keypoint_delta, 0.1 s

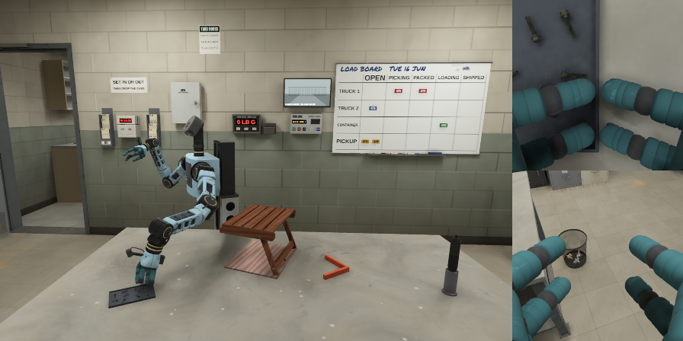R -808 265 1927, -37 34 -87, -92 0 39, 45, tips 18 -31 131, 19 31 131, -19 31 131, -19 -31 131. L -423 618 1028, -33 93 -16, -41 1 91, 3, tips 19 10 109, 19 -10 109, -19 -10 109, -19 10 109. Base. Camera 625, 0 18 98, 100 0 0

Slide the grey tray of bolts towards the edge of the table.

R500500500504500498496500502t500500500i500500500m500500500r500500500 L500501501502500495499500504t500500500i500500500m500500500r500500500 B500500500
